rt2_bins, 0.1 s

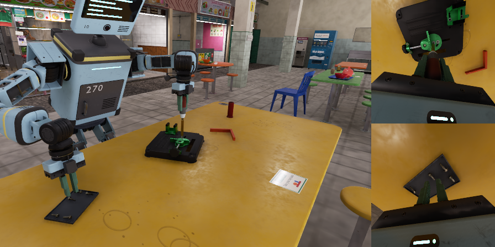R 544 -422 45, 13 0 -99, -4 100 0, 16. L 565 130 219, 0 0 -100, 0 100 0, 30. Base. Camera 1229 -688 529, -58 74 -35, 78 63 3

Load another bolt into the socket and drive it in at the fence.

0 128 128 127 128 128 128 217 128 128 128 128 128 128 253 128 128 128
